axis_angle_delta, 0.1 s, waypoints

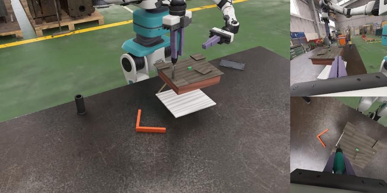R 484 -317 312, 9 -1 -100, -6 100 -1, 27. L 399 11 214, 0 -99 -14, -100 0 0, 2. Base. Camera 1111 -1067 802, -60 54 -59, 67 74 0

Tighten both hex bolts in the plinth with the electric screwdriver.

right position: 0.0 0.0 0.0; rotation: 0.83 0.48 0.27 0.7; gripper: 0.0
left position: 0.0 0.0 0.0; rotation: 0.80 0.59 -0.12 0.5; gripper: 0.0
base: 0.0 0.0 0.0
